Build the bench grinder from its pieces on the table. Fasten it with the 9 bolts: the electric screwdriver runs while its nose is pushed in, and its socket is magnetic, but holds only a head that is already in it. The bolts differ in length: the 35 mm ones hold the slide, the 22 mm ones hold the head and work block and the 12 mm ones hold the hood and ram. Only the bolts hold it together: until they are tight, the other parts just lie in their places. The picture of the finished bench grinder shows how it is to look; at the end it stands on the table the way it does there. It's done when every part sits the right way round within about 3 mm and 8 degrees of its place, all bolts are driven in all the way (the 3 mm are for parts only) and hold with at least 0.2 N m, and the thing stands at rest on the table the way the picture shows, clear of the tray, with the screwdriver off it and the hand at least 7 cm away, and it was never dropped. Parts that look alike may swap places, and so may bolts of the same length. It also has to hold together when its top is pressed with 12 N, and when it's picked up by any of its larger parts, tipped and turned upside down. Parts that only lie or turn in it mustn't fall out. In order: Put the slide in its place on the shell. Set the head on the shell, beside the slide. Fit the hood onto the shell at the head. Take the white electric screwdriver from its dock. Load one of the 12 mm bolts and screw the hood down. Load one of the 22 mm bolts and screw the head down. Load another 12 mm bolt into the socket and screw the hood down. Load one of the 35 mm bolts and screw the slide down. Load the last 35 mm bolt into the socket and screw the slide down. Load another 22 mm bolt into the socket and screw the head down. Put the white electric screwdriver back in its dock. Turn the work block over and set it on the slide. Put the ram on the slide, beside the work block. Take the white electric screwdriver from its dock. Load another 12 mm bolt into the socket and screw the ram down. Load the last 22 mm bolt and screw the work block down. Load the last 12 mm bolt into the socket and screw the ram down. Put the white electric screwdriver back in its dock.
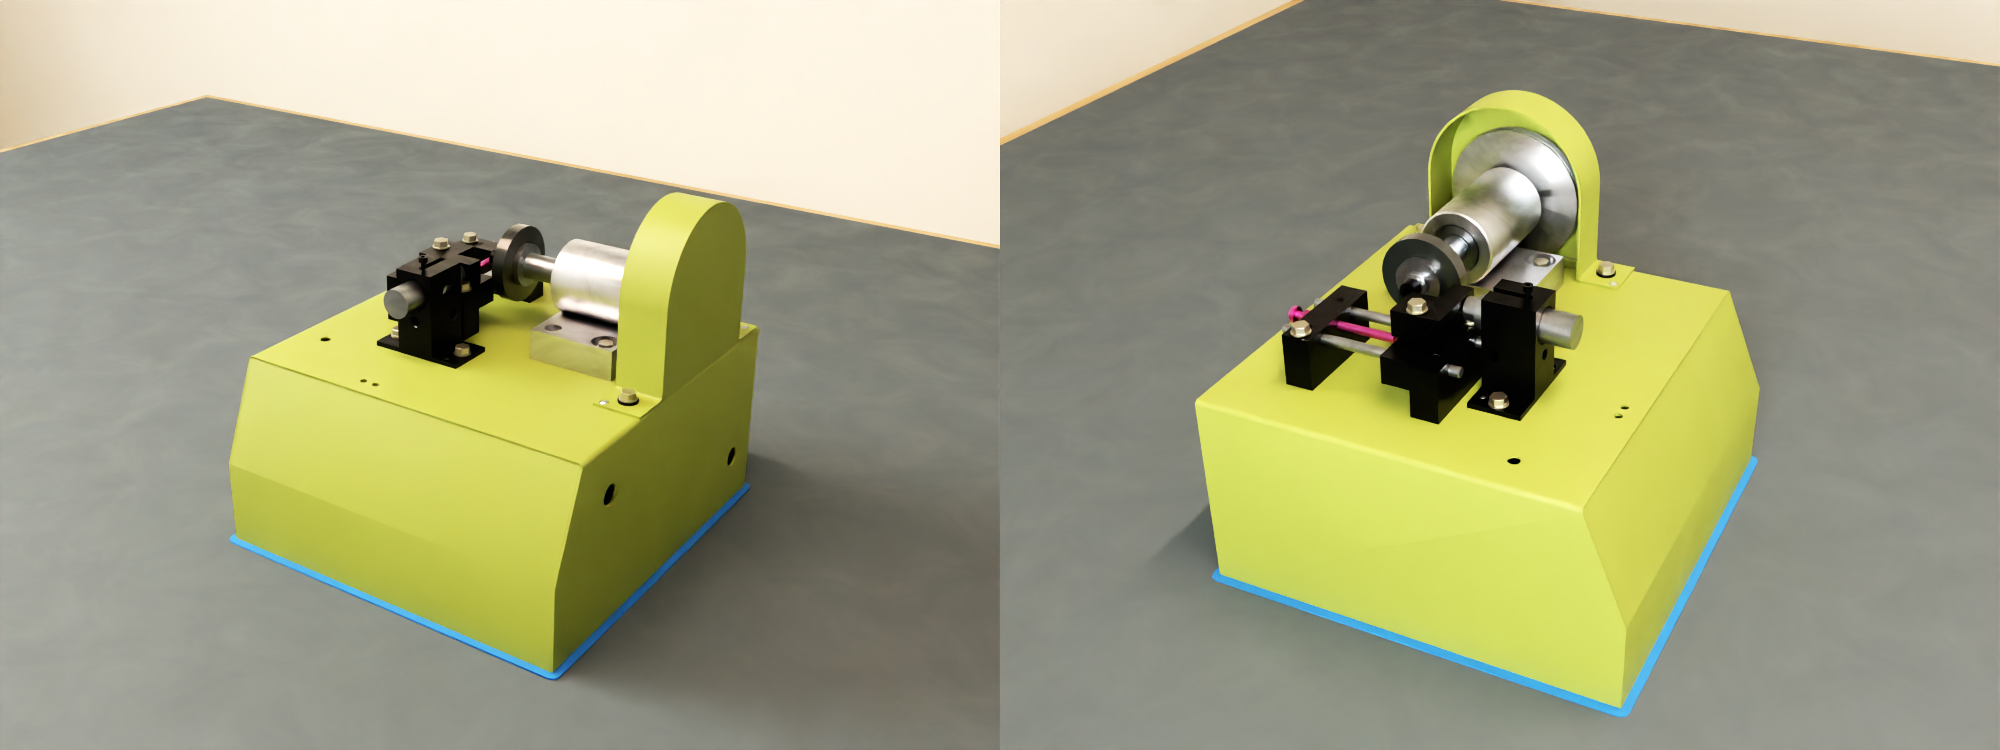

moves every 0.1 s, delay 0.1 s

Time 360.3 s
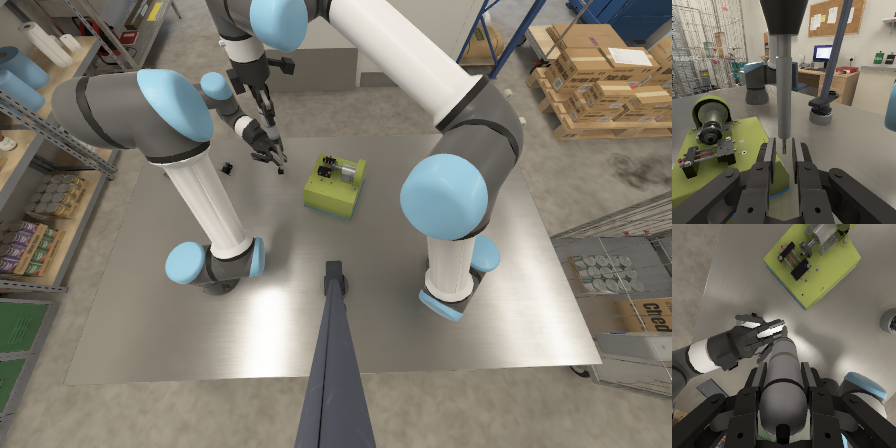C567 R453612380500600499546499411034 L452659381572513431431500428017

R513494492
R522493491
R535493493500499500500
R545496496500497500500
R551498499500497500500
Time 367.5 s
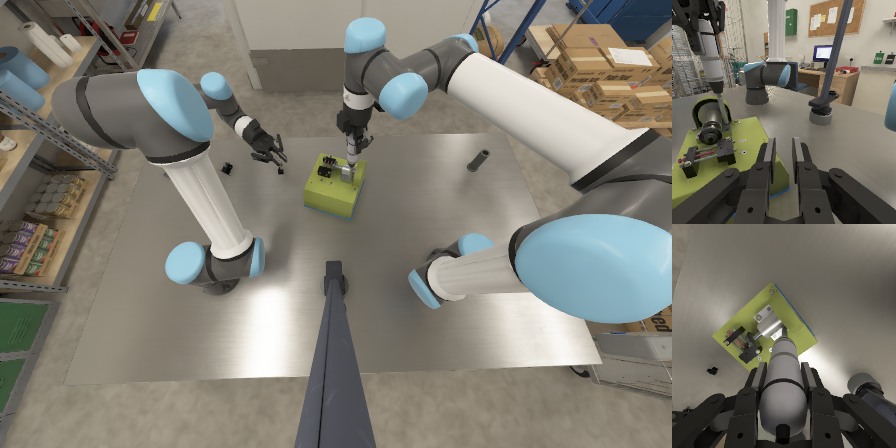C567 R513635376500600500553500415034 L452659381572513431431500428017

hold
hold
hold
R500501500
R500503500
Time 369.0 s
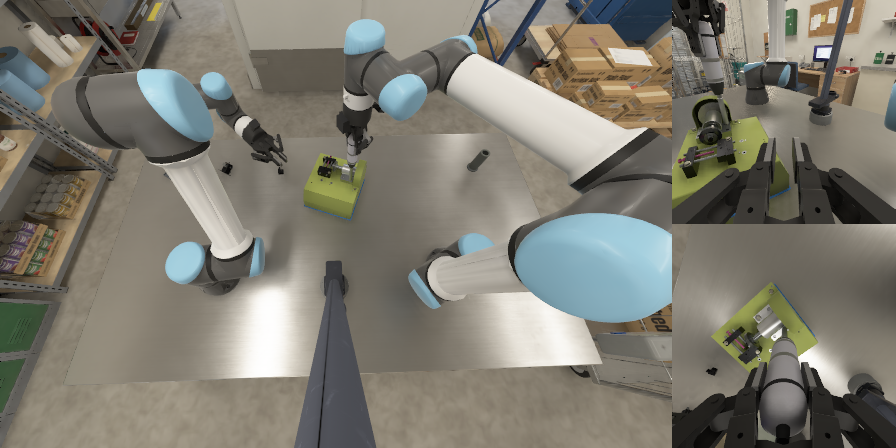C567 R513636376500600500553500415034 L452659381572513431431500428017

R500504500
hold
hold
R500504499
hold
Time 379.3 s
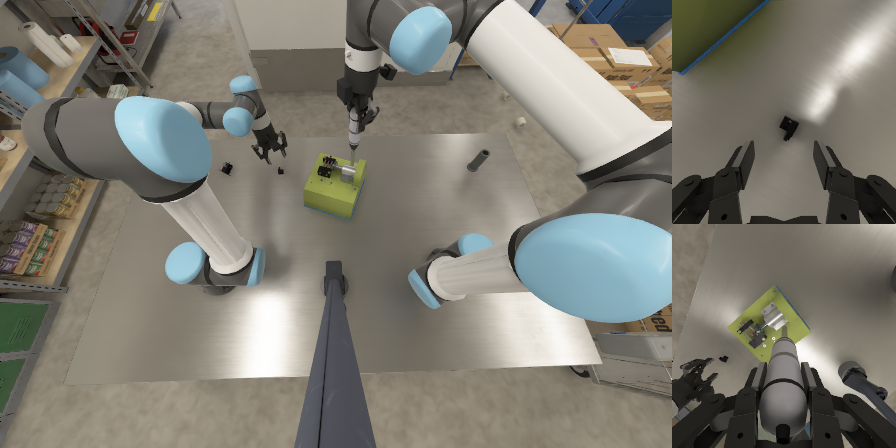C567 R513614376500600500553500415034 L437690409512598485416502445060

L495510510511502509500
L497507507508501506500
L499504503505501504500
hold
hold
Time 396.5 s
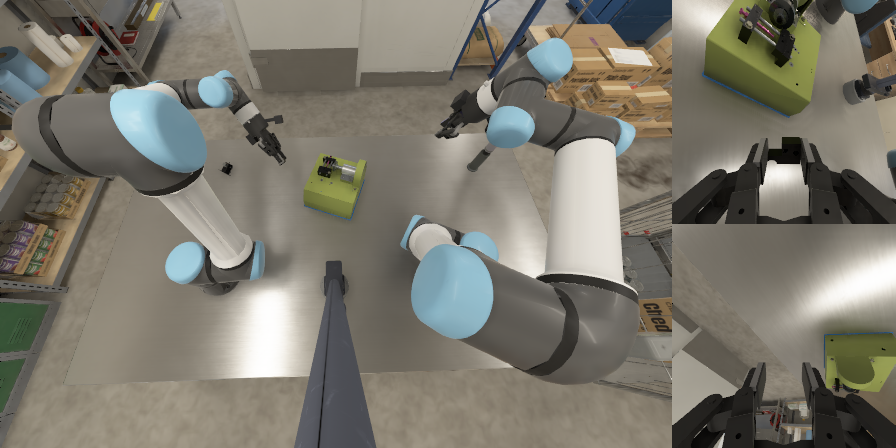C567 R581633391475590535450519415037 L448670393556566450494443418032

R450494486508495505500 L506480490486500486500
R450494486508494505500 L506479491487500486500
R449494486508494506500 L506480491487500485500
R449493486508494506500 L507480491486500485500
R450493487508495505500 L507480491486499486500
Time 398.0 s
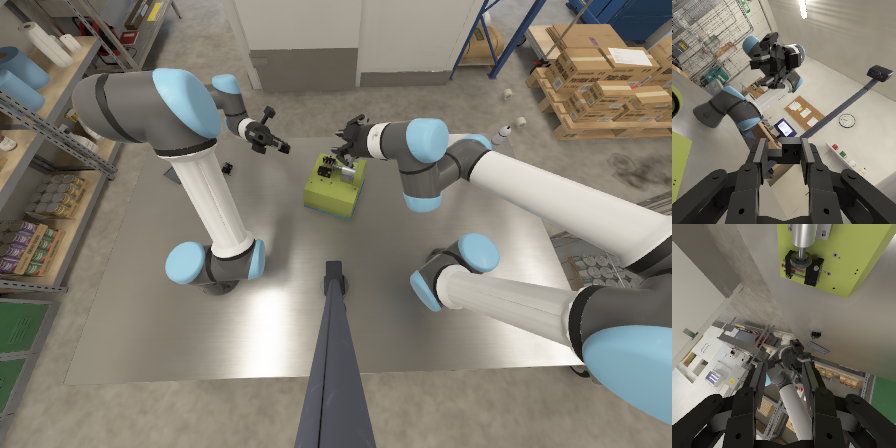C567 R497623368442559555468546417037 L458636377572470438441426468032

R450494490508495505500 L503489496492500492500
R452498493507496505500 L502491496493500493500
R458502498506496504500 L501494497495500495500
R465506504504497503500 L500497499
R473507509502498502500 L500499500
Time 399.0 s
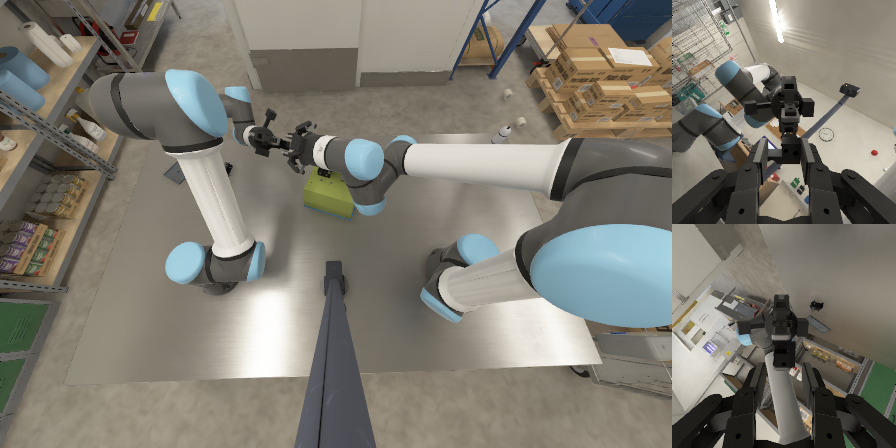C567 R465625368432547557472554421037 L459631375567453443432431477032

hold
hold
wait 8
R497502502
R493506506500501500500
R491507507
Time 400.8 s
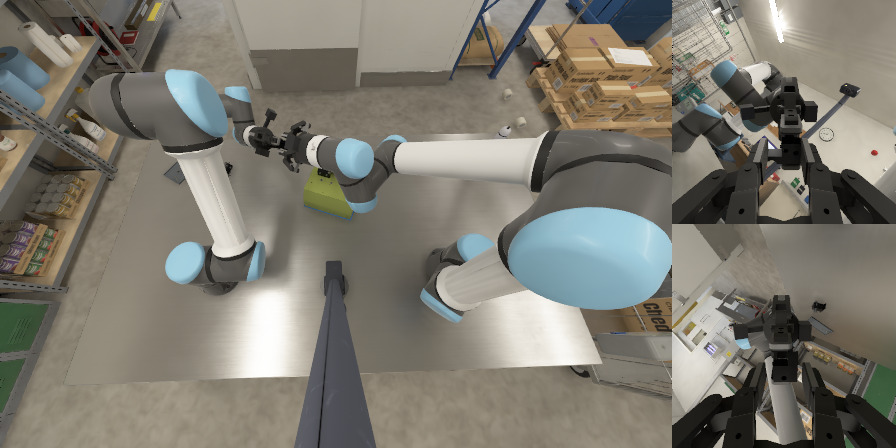C567 R461628371433547557471554421037 L459631375567453443432431477032

hold
R500500500500500500462
hold
hold
hold
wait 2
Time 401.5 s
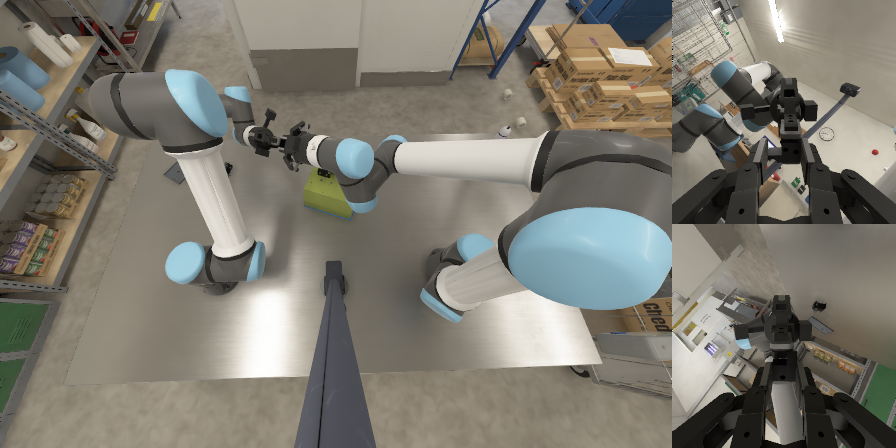C567 R461628371433547557470554421023 L459631375567454442432431476032

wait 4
L500500500500500500515
L500500500500500500512
hold
hold
hold
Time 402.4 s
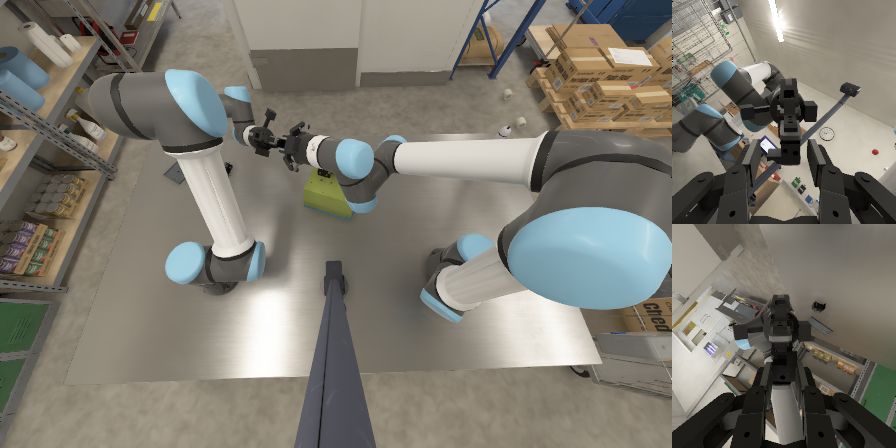C567 R461628371433547557471554421023 L459631375567454442432431476047

hold
hold
hold
hold
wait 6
L497502503
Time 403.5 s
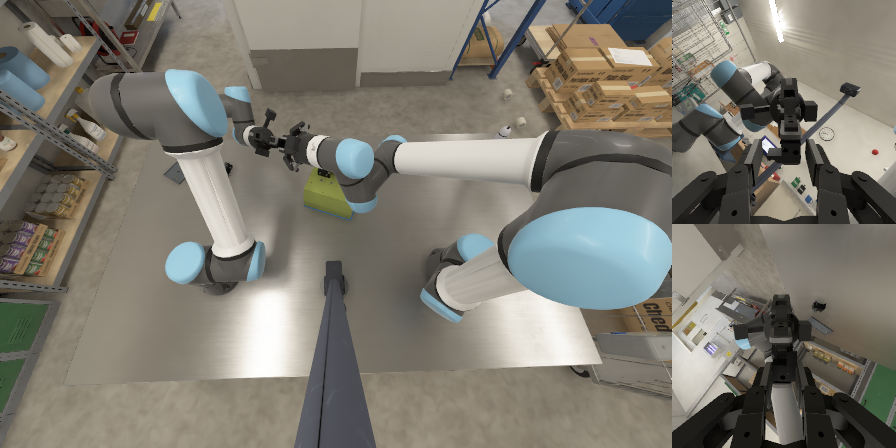C567 R461628371433547557471554421022 L459631375567454442432431476044

L492505507
L491506507
hold
hold
hold
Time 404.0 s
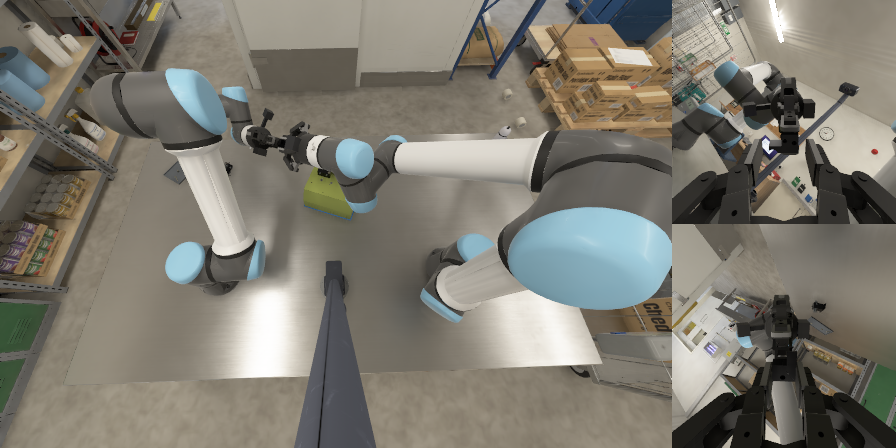C567 R461628371433547557471554421022 L457633377567454442432431476044

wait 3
R504500499499501499500 L496503504
R509500497497501498500 L491506508
R512504499494502495500 L486509511
R513510504491503492500 L485510513
R514515508489503490500 L486510512
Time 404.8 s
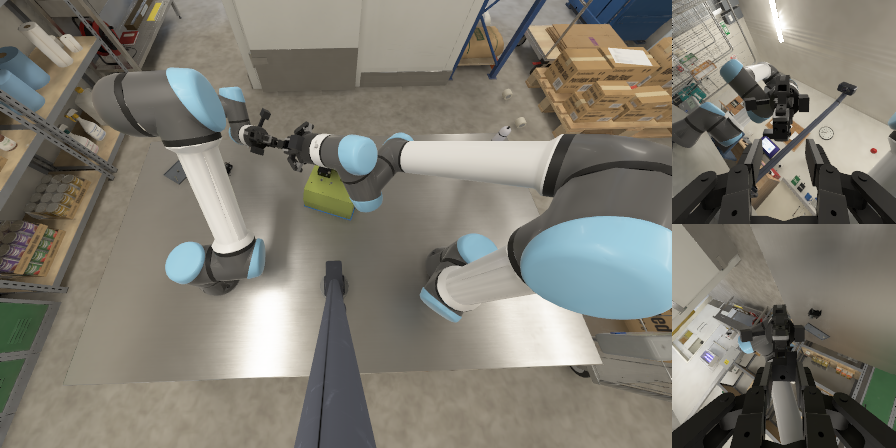C567 R465629371437554556472551419022 L452636381567454442432431476044

R514517509488504489500 L489507509
R514519509487504488500 L494504505
R514518509487504488500 L498502502
R514518510487504488500
R514518510488504489500
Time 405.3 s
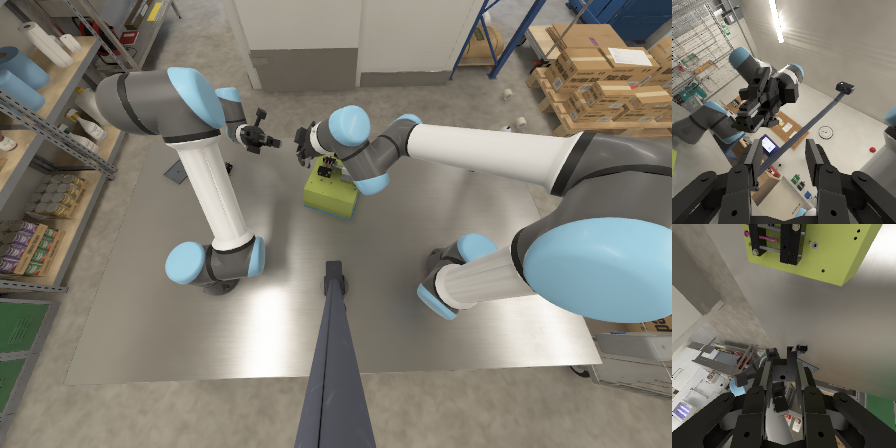C567 R474641377456580542475534409022 L448639385567454442432431476044

R514517510488504489500
R514517510487504488500
R513518509487504488500
R514518510488505489500
R514517510488504489500
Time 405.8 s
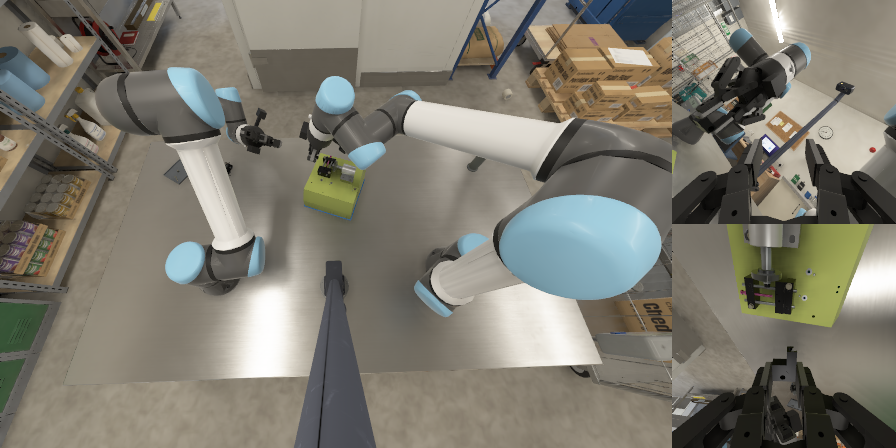C567 R481650381475594526473519406022 L448639384567454442432431476044

R513517510488504489500
R512519509488504489500
R511520508489504490500
R510521507491503492500
R507522505493502494500
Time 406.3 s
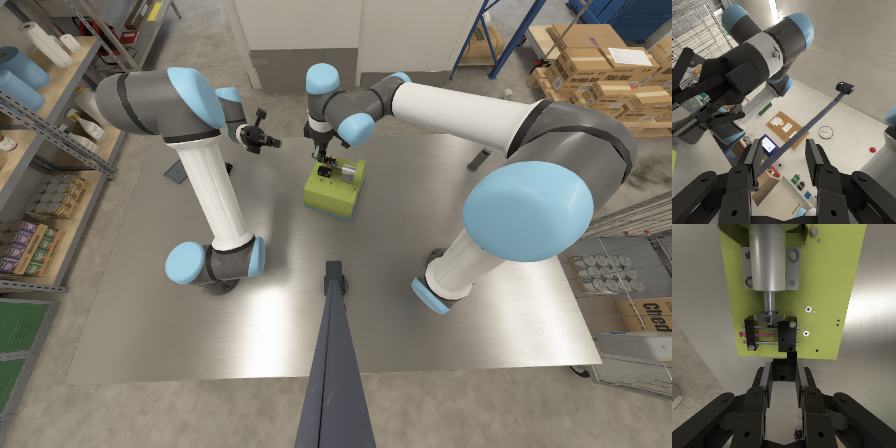C567 R487660386495600506468504405022 L448639384567454442432431476044

R504520503496501496500
R502517501
R500511500
R500504500500500500500
hold
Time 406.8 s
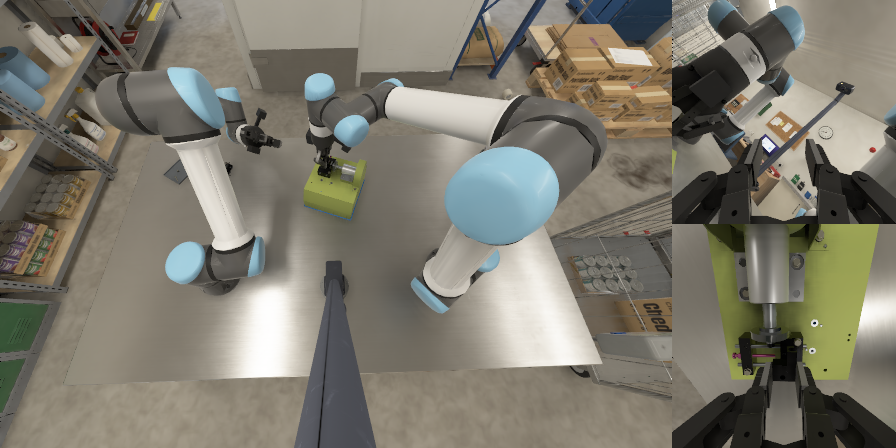C567 R489669387500600500467501406022 L448639384567454442432431476044

R500499500
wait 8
R500501500
R500503499
R500504499500500501500
R500504499
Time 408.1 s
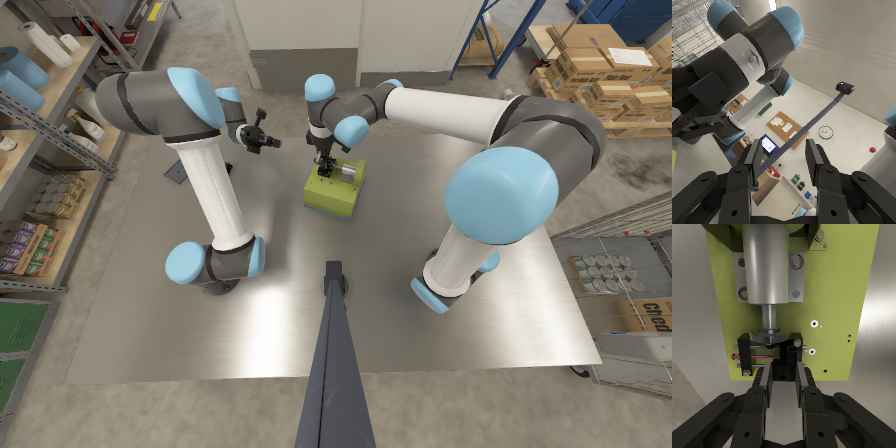C567 R489669387500600500467500406022 L448639384567454442432431476044

R500503499501499501500
R500504499
R500504499
R499505499
R499504499
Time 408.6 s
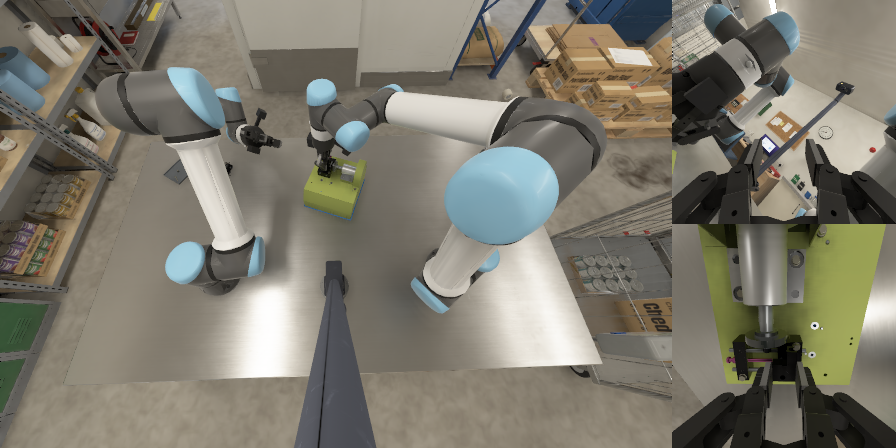C567 R489672387499600501468501405022 L448639384567454442432431476044

R500503500
R500502500
R500502500
R500502500
R500503500
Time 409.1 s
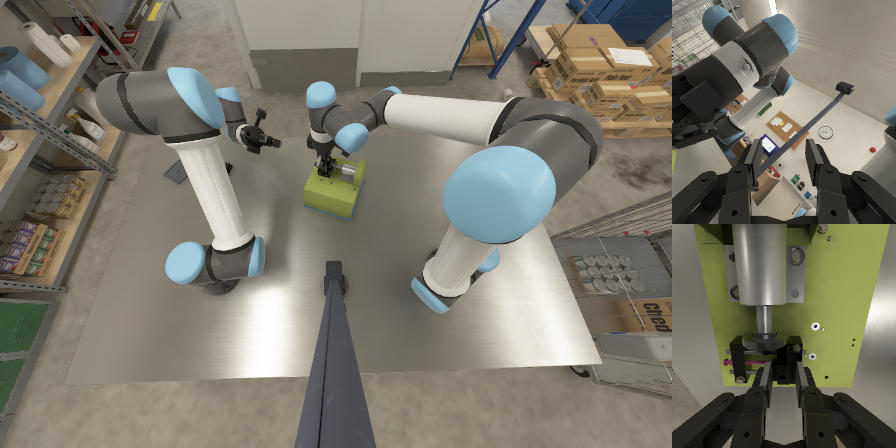C567 R489673387499600501468501405022 L448639384567454442432431476044

R500504500500500501500
R500500500500500500500
hold
hold
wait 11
R500500500500500500514
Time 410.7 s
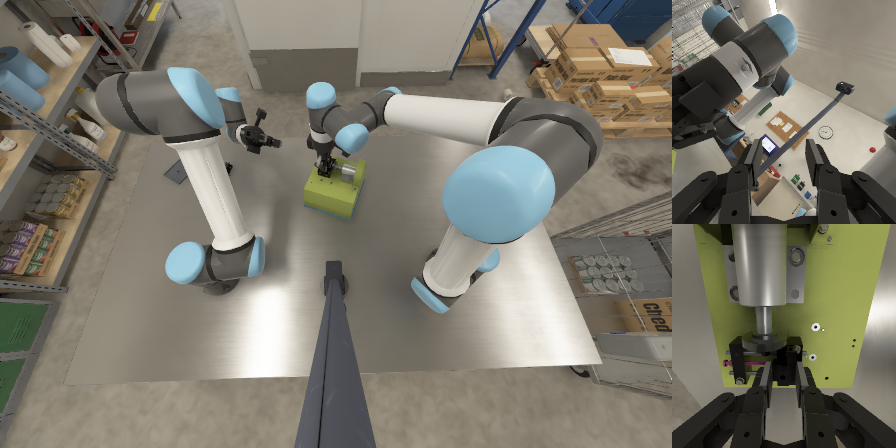C567 R489673386499600501468501405023 L448639384567454442432431476044

R500500500500500500510
hold
hold
hold
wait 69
R500498500 L498501500501500501516
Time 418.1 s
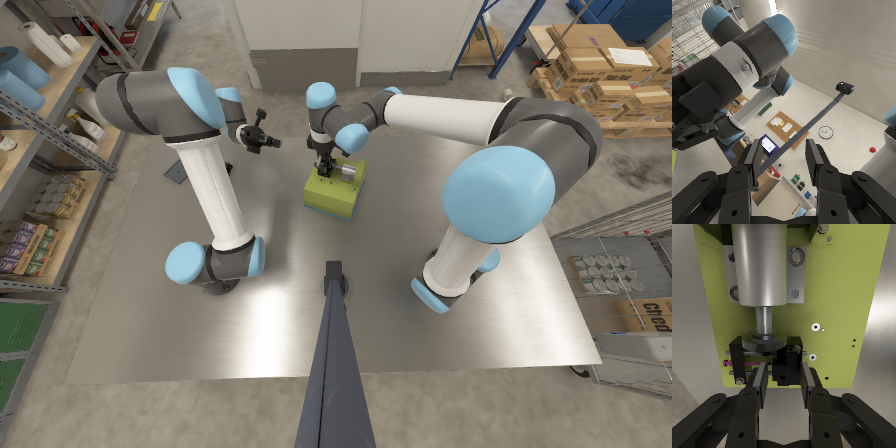C567 R489673387499600501468501405033 L448639384567454442432431476044

R500489500 L492505502505501504500
R500479499 L485511505510502508500
R500472500 L477517507516503512500
R500471500 L470521508520503515500
R500476500 L466523509522503517500
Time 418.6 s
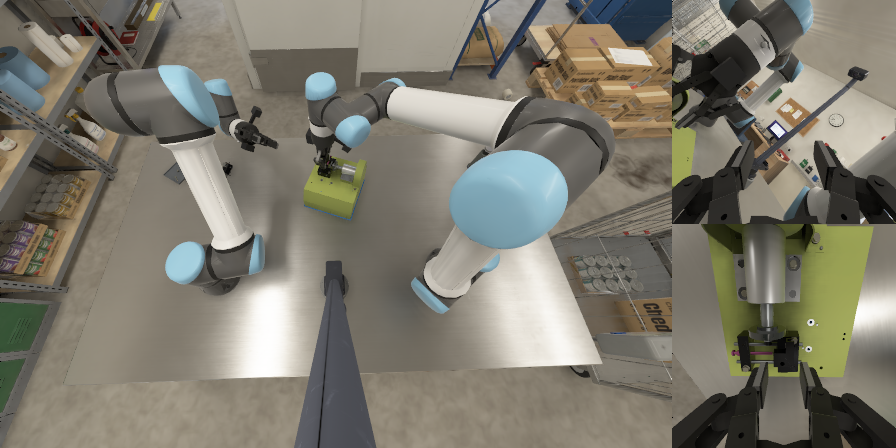C567 R489665386499600501468501405033 L442644386570470435439428468060

R500484500 L464524510524504518500
R500492500 L463525510525504519500
L463525509525504519500
L462526509524504519500
L463525510524504519500
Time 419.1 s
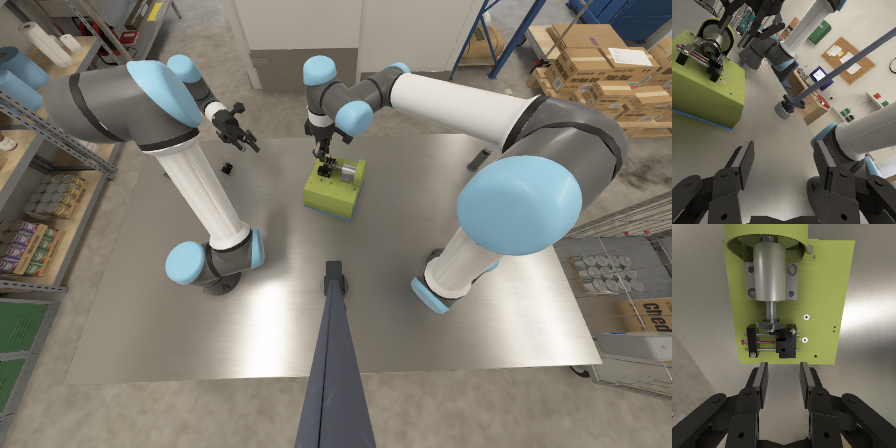C567 R489657386499600501468501405033 L422657392567523429459431440060

L463525511525505520500
L463525512525505520500
L462525512525504519500
L462524511524504519500
L462523511525504520500
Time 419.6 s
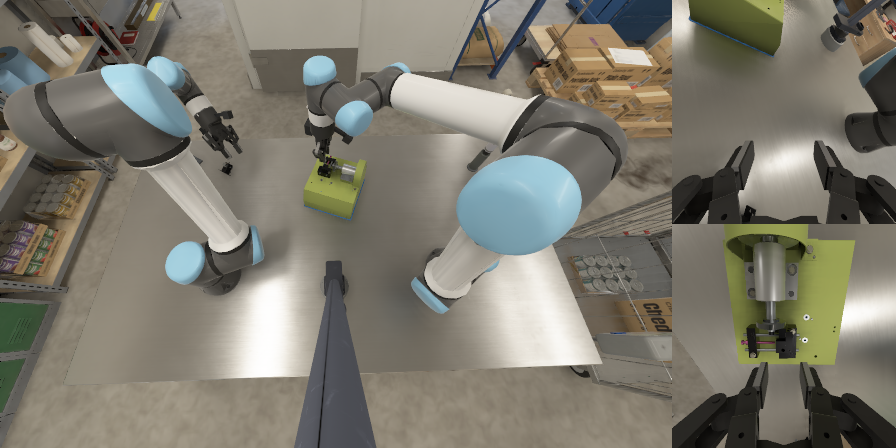C567 R489658386499600501468501405033 L399672399544574449475456414060

L463523512525504520500
L464522511523504519500
L466522510522504518500
L471518508519504515500
L476514507516503513500
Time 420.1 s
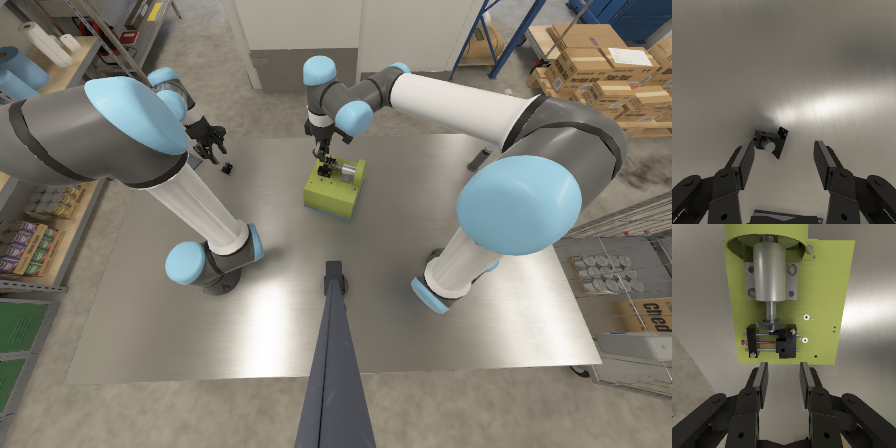C567 R489658386499600501468501405033 L379684406513598484479487403060

L483510505512502510500
L488507503509502507500
L494504502505501504500
hold
hold
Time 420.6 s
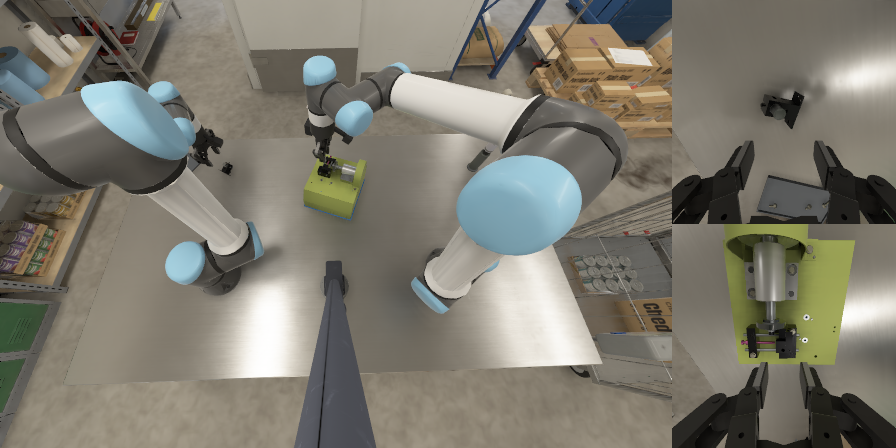C567 R489658386499600501468501405033 L372688408500600500477500403060

hold
hold
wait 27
L500500500500500500475
L501498500499504499500
L502495501496510498500
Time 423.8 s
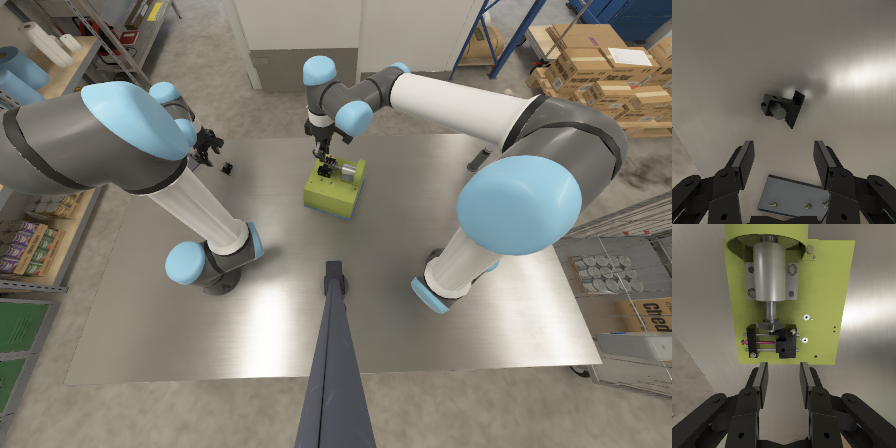C567 R489658386499600501468501405033 L372688408500600500476500403037

L503491502494516498500
L504487503492522497500
L505486504490525496500
L506487504489526495500
L507490505489527495500
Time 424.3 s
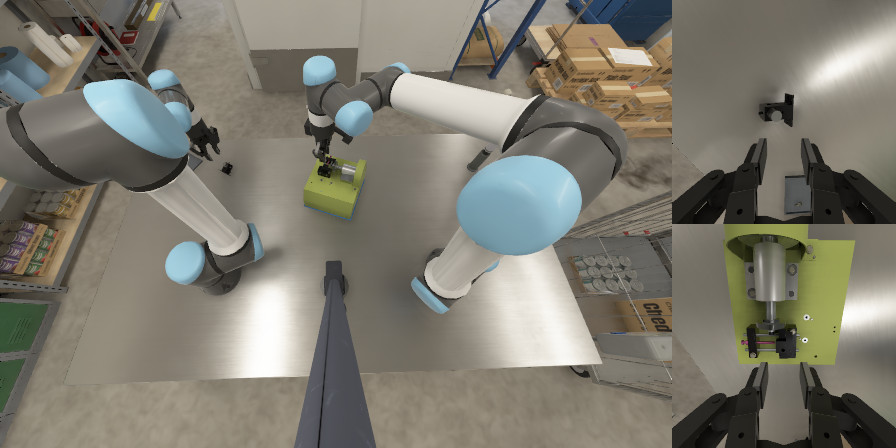C567 R489658386499600501468501405033 L374683409502599487446491416035

L508492508490527496500
L510496509490526496500
L512498510489527495500
L512500510489527496500
L511500511489526496500
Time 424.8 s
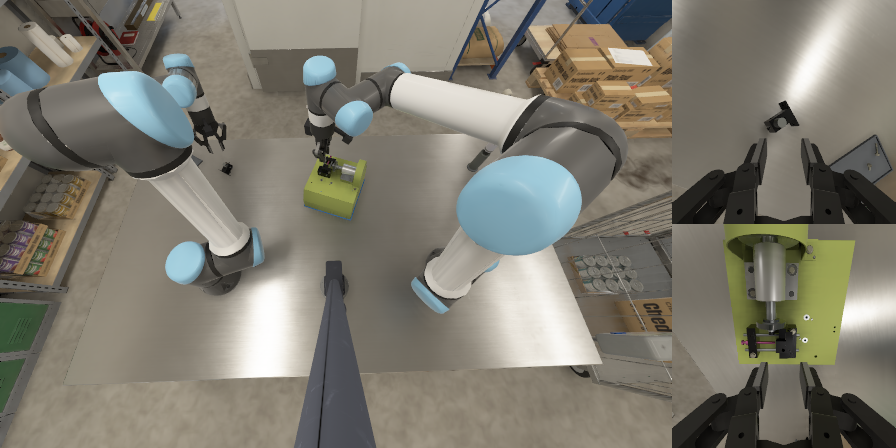C567 R489658386499600501468501405033 L379679413499594467411484457035

L511501510489527496500
L510503509490526496500
L509506508489527495500
L507510507489527495500
L505513505490525496500
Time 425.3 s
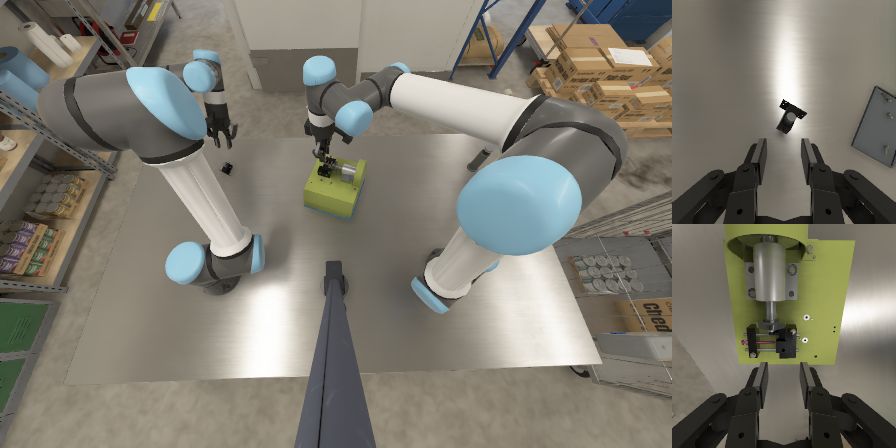C567 R489658386499600501468501405033 L385680418485587453401488509035

L503515503491524497500
L500518499493520497500
L498521495494515498500
L495520492497510499500
L495515491
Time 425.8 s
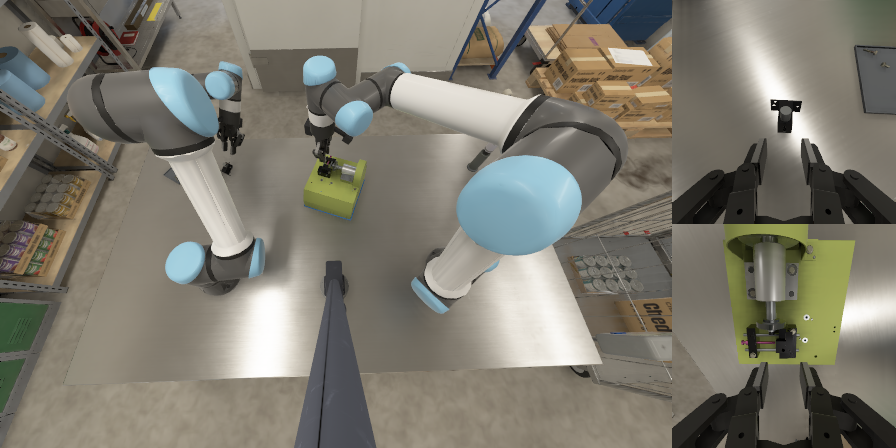C567 R489658386499600501468501405033 L386690419470580448413499549035

L497508494500501500500
L499503498
hold
L500500500
hold
hold
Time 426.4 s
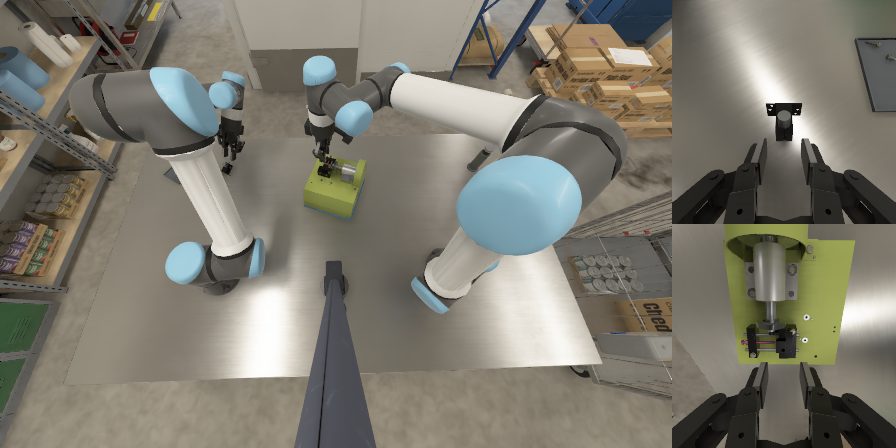C567 R489658386499600501468501405033 L384694416468580449415500552035

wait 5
L499502498
L497507495499499500500
L495512491
L494515489
L494514491
L495511492
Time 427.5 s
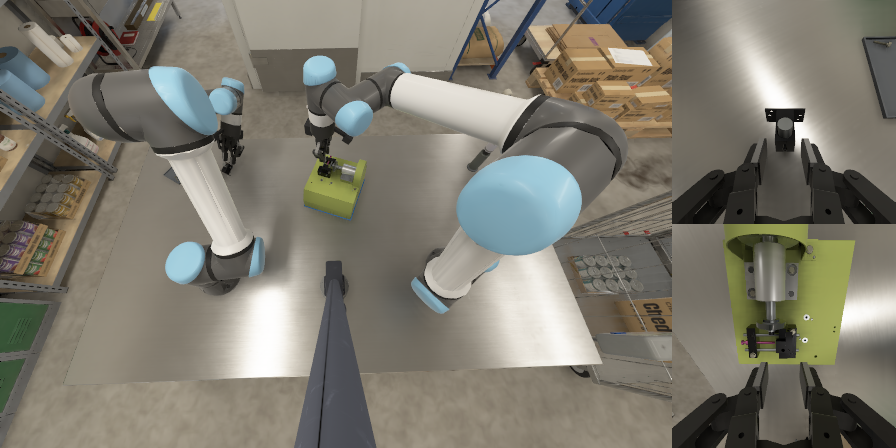C567 R489658386499600501468501405033 L382699413469579448414500551035

L497507494
L499503498
hold
L500500500
hold
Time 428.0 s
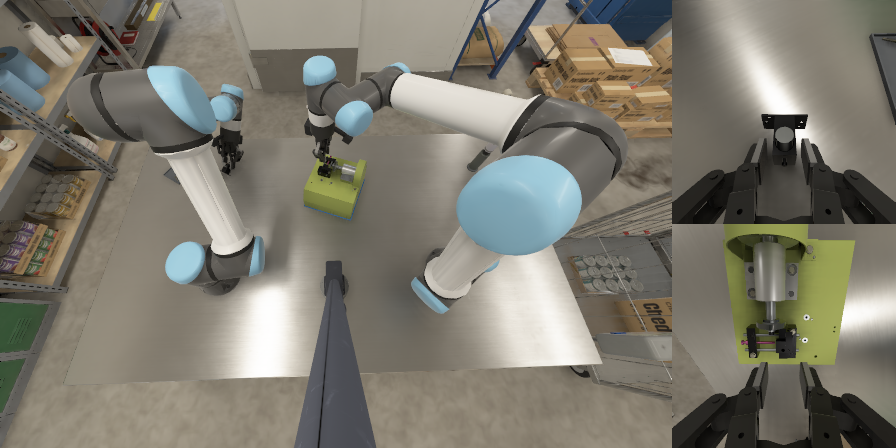C567 R489658386499600501468501405033 L381702410469579448414500551035

L500500500500500500464
hold
hold
hold
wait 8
R504499501500500500523 L500497499
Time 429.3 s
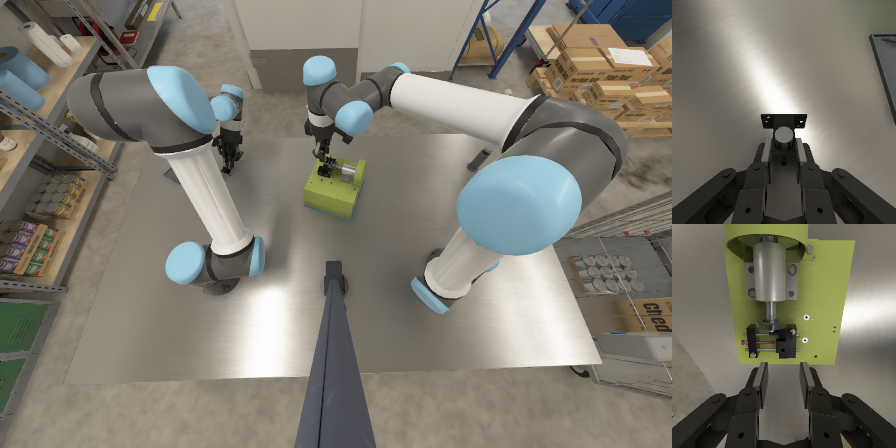C567 R489658386499600501468501405033 L381702410469579448414500551021

R514498502 L502488499
R526496504500501500500 L508478498
R537494505 L521473494
R545493506500501500500 L534474489
R548493507500502500500 L542479486
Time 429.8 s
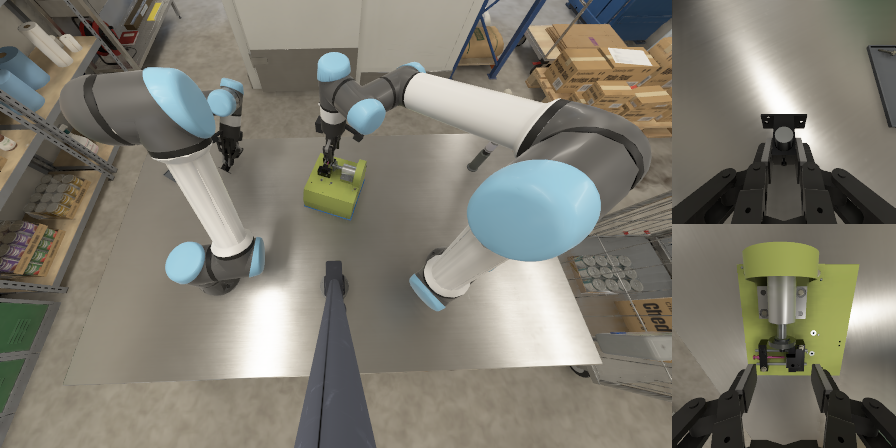C567 R500656388499600501467501406056 L385694409469580448414500552021

R550493508 L545483484
R551492508499501499500 L546485484500499499500
R552491508500502499500 L546485484502499499500
R551492508500502499500 L546485484504499498500
R550493508 L546486485507498496500
